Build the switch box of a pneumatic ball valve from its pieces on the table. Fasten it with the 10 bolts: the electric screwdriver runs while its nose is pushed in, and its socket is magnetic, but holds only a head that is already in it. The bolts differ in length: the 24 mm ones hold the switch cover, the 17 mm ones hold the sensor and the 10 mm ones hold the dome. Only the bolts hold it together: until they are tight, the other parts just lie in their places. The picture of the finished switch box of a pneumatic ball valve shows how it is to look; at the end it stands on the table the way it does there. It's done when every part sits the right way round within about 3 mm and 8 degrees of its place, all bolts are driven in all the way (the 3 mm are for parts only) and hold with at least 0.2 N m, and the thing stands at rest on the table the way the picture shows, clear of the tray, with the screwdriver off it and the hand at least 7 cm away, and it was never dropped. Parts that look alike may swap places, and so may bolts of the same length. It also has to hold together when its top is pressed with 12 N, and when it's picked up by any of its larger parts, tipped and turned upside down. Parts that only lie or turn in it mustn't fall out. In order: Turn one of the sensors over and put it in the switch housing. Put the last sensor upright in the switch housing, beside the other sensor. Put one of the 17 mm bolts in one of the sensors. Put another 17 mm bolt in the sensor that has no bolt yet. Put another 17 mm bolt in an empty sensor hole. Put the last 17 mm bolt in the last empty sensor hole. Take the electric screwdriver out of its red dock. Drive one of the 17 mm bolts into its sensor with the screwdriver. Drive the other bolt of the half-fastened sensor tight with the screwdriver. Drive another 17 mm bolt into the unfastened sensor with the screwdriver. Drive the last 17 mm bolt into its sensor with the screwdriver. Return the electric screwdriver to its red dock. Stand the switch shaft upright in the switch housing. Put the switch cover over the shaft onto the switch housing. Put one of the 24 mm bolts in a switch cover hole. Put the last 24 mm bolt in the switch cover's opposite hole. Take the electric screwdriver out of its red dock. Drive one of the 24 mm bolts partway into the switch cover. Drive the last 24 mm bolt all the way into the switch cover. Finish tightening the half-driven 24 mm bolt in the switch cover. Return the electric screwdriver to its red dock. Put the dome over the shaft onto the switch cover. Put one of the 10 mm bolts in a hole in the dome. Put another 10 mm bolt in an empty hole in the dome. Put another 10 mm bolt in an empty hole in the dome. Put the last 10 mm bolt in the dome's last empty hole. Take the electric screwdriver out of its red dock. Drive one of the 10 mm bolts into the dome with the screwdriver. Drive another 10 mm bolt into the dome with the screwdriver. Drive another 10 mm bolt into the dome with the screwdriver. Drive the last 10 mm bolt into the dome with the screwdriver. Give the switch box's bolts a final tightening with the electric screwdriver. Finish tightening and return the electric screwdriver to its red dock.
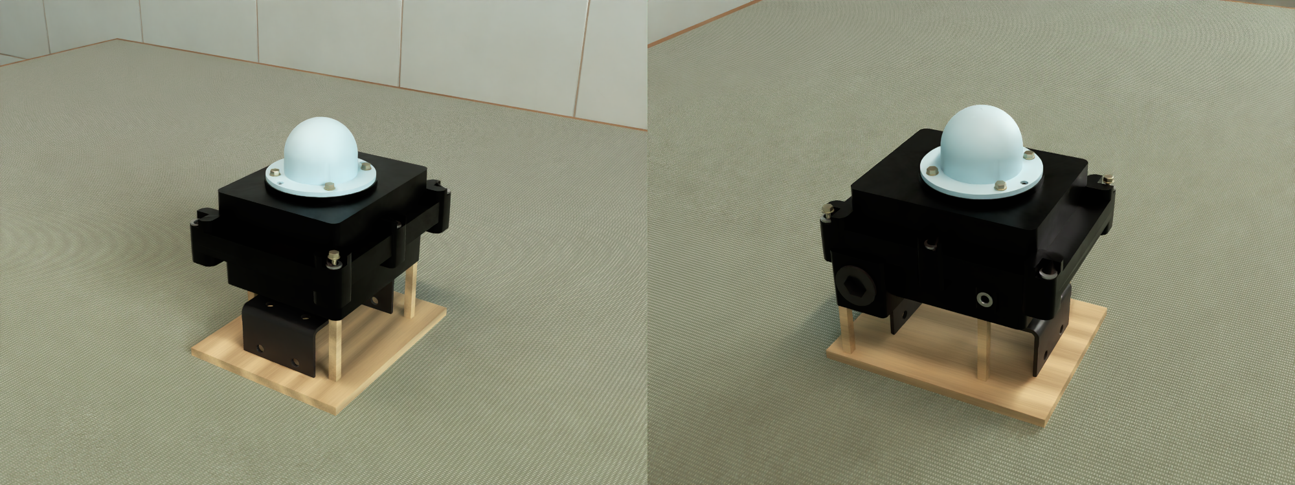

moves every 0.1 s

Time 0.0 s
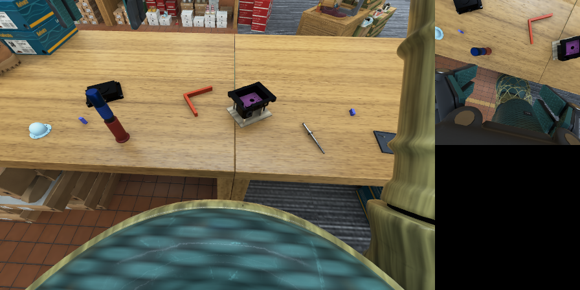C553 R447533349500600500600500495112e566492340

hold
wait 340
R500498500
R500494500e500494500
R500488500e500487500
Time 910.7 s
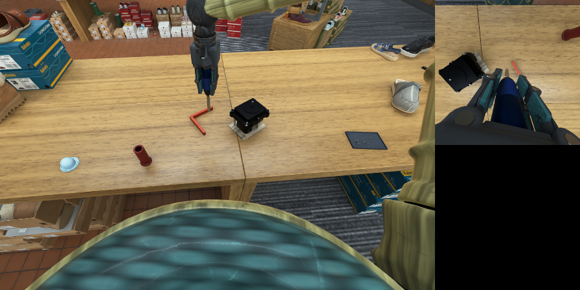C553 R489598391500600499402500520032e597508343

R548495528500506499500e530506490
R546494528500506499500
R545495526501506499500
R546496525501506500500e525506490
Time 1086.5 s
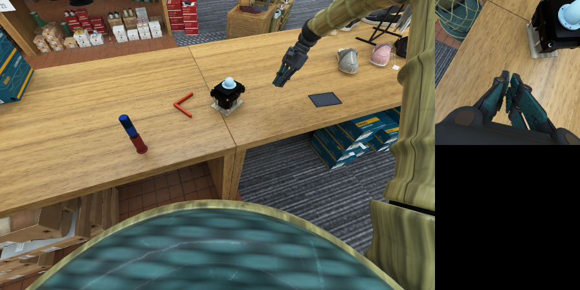C553 R569627441466592481451499587006e585511349

R450482490507472489500
R450483490509472490500
R450484491510471492500
R451485491510471493500e459473486
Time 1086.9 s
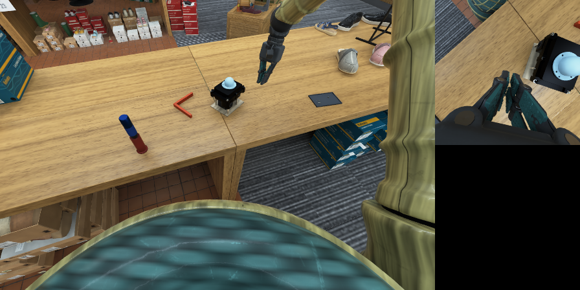C553 R548620437488598484419500558006e567498345

R452485490511471493500
R452486490513471494500
R452492490513471497500
R455501491513472498500
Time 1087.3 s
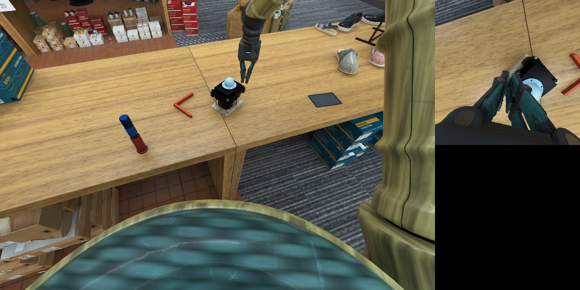C553 R527615433500600500402500518006e553488338

R460513493512475499500e497496495
R468518495509480500500e511505503
R483520497505489501500e515510508
R495516499
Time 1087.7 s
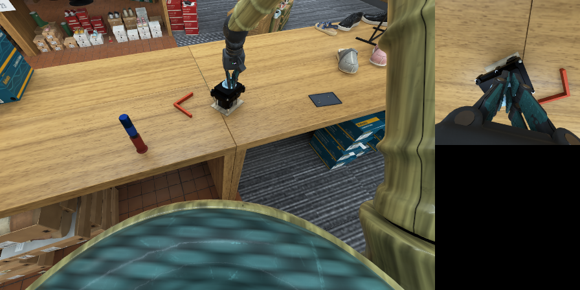C553 R513621430499599513401501489006e553488338

R499509499
hold
R501500500
hold
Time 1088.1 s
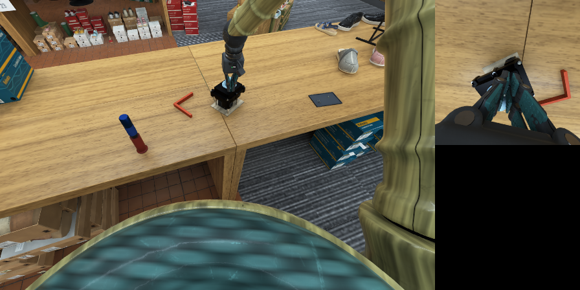C553 R513624430499599514401500489006e554489339

hold
hold
hold
hold
hold
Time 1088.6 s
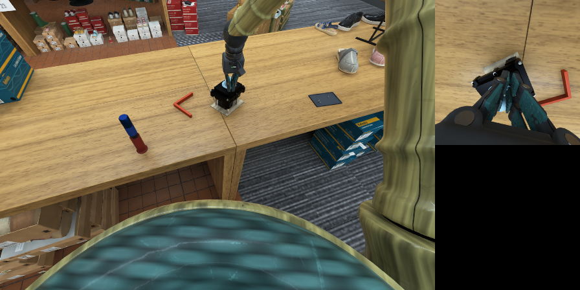C553 R513624430499599513401500489006e554489339

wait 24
R500502499500499500500
R500505499
R500506499
R500504500
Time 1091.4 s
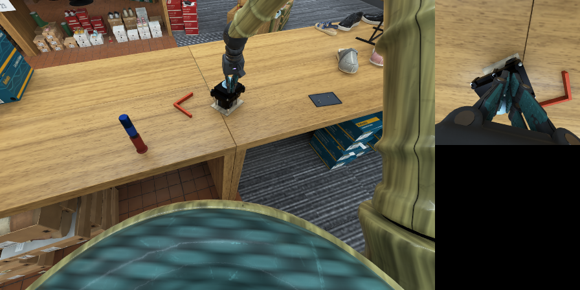C553 R513626430499599513401500488006e554490340

R500502500
R501501500
R501501500
R500501500
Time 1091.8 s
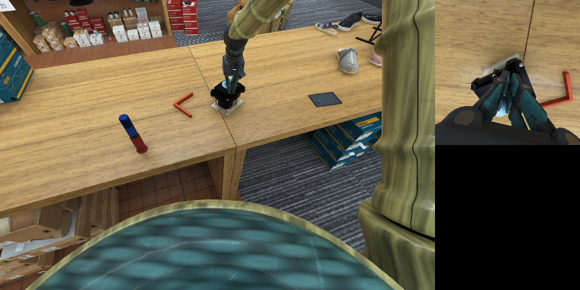C553 R513626430499599513401500488006e554490340

R499502500
R499503500
R500503499
hold
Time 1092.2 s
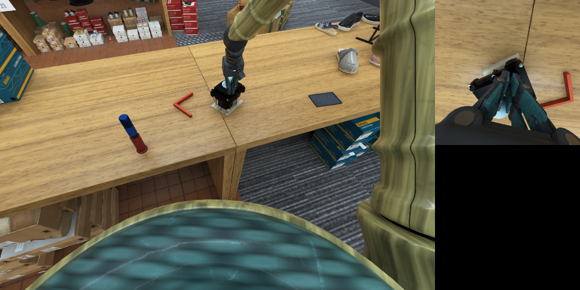C553 R513628430499599513401500488006e554491341

hold
hold
hold
R500500500500500500504
hold
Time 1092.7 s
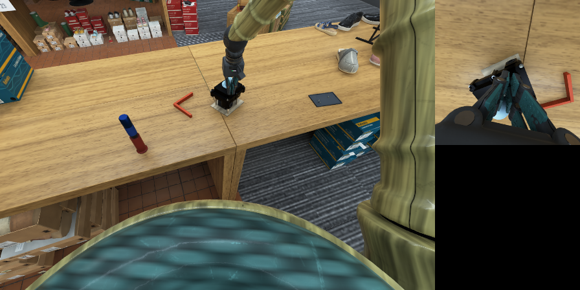C553 R513628430499599513401500488011e554491341

R500499500
R500494498
R500488495
R501485493
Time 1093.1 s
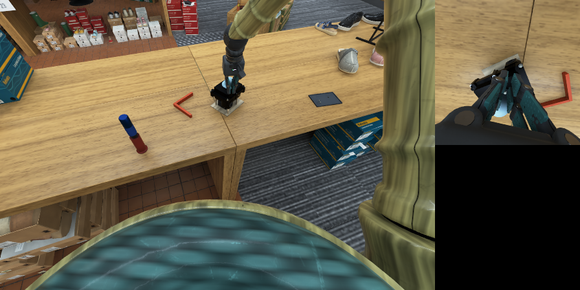C553 R513626429499599513401500488010e554489339

R501487492
R500492495
hold
hold
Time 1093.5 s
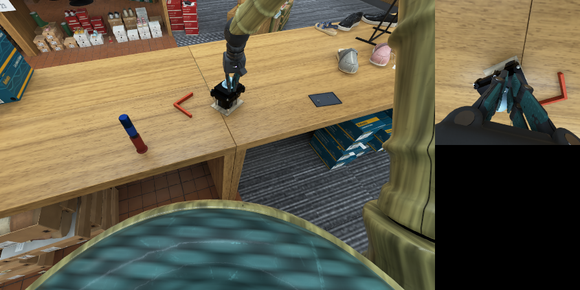C553 R514621427499599514401500488010e555486337

hold
hold
hold
hold
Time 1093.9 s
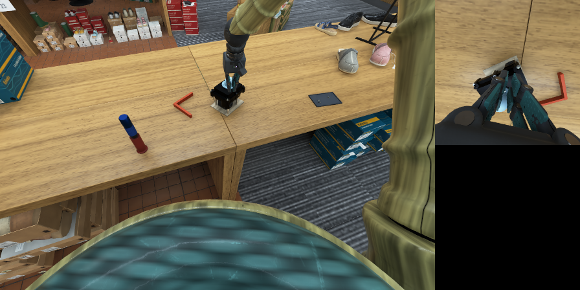C553 R514622427499599513401500488010e555486337

hold
hold
hold
hold
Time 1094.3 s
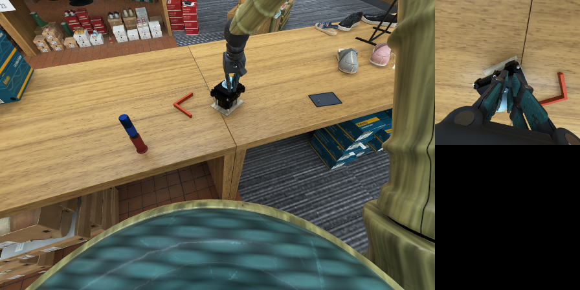C553 R514622427499599513401500488010e555486337

hold
hold
hold
hold
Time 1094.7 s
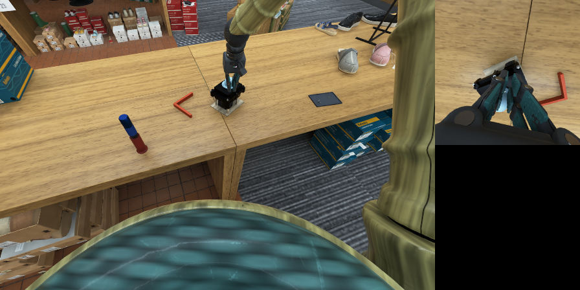C553 R514622427499599513401500488010e555486337

hold
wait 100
R500496500499500500505
R501486500497501500500
R506477501494505500500
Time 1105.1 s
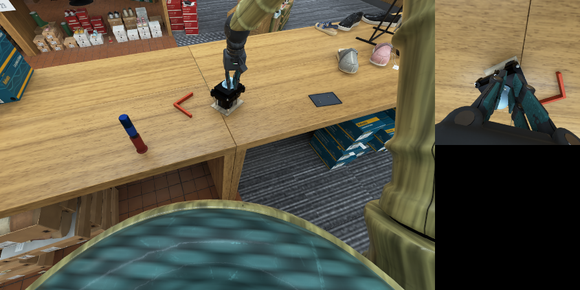C553 R514618427499599511401500490015e556486336

R516475504493515500497
R526480506493524500500
R532489508495529500500e498497498
R534496508497531500500
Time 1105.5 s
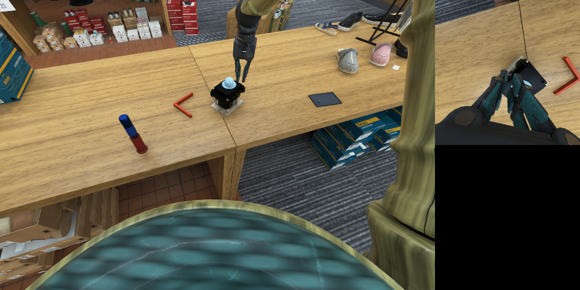C553 R526611430500600502403500526012e558484335

R535500509498532500500
R536500511498532501500
R537501511498532501500
R538500511498532501500
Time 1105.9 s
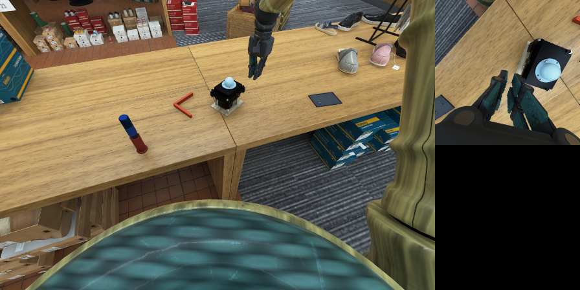C553 R541611434499600499427500568012e559486336

R538499512498532501500e503506505
R539498514499532501500
R540499514499531501500
R541499514500531502500
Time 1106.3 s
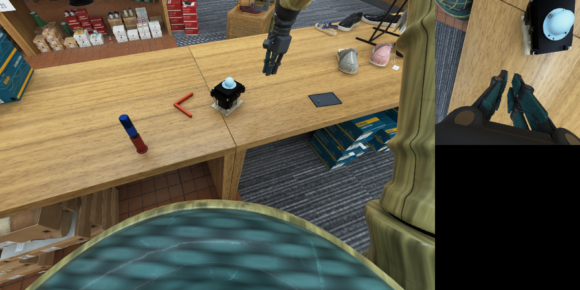C553 R559610440496600498466500594012e562489339

R541500514500532502500
R540500513500532502500
R541499513500532502500e507509506
R543499512500532502500
